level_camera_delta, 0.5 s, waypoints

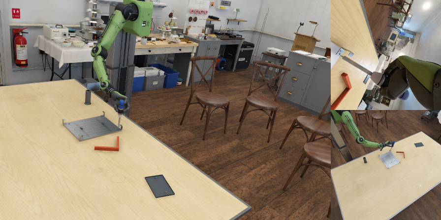R -156 741 1582, 7 27 -96, 100 1 8, 24, tips 16 28 124, 24 67 125, 7 67 125, -11 43 56. Base. Camera 1657, 6 40 91, 99 -15 0

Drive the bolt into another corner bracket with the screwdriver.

R500503498501501497485t501526490i498486495m499488496r500499500 B500500500
